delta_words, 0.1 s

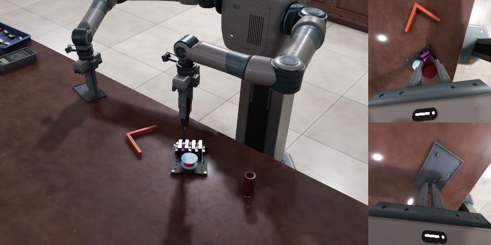R -368 1195 1826, 11 99 -7, 53 0 85, 11. L 27 1033 1462, 0 100 0, 42 0 91, 37. Base. Camera 1217, 1 60 80, 100 -2 0

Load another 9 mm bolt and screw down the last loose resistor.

R left 1 down 6 tipaway 0 L away 1 tipaway 0 close 10 B500500500
